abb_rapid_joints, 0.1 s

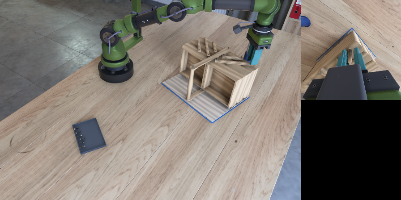R joints -21 58 -6 27 -33 114 -63, 560 192 954, 3 1 -100, 68 -73 2, 20. Camera 708 -728 1533, -41 59 -69, 82 57 1
MoveAbsJ [-20.6,58.2,-6.5,26.6,-32.5,114.1,-63.2], vmax, fine, tool0;
g_MoveTo 19.9;

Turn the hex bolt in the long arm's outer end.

MoveAbsJ [-19.9,58.3,-3.4,26.3,-35.6,114.3,-89.7], vmax, fine, tool0;
